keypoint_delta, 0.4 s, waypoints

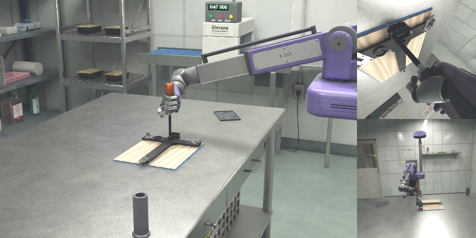R -86 509 1852, -80 13 -59, 58 40 -71, 0, tips 36 65 101, 19 31 73, 6 29 74, -8 25 70, -21 27 69. Base. Camera 652, 0 28 96, 100 1 0

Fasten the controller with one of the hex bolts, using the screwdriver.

R501501503499499500499499500t498502500i501499498m500499499r499503484l503500480 B500500500
